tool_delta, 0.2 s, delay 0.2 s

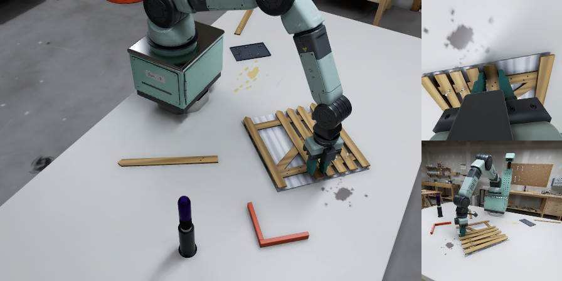R 315 924 774, 0 100 -2, -96 0 -29, 30. Camera 958, 0 72 69, 100 0 0

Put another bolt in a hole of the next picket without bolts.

R479480477499500503498
